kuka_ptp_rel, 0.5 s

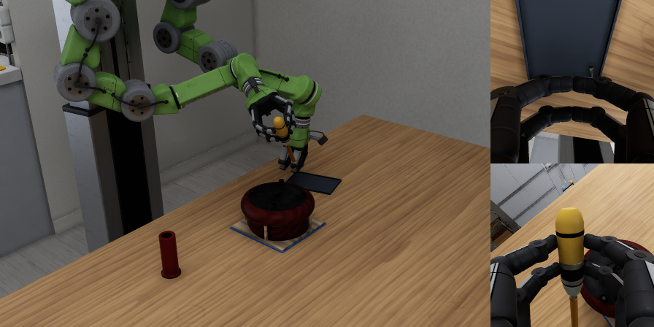R joints -52 -26 74 56 -30 -110 -133, 508 -19 252, 77 -49 -40, -63 -66 -40, 22, tips 18 -20 145, 18 18 144, -18 18 144, -18 -20 145. L joints -1 -28 88 24 42 -114 137, 432 171 36, -15 -8 -99, 14 -99 6, 0, tips 18 6 130, 18 -5 130, -18 -5 129, -18 5 130. Torso joints 722. Base. Camera 1258 -1321 883, -50 75 -43, 84 54 -4

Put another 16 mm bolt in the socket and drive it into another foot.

R: PTP_REL {A1 3.93, A2 1.39, A3 -1.71, A4 -3.31, A5 -17.56, A6 11.03, A7 -16.64}
R: GRIP(7.3)
R: SET_thumb({thumb_x 1.0, thumb_y 0.8, thumb_z 0.0})
L: PTP_REL {A1 0.27, A2 -1.92, A3 2.60, A4 -0.95, A5 1.37, A6 -1.49, A7 17.73}
SET_torso({t1 -4.4})
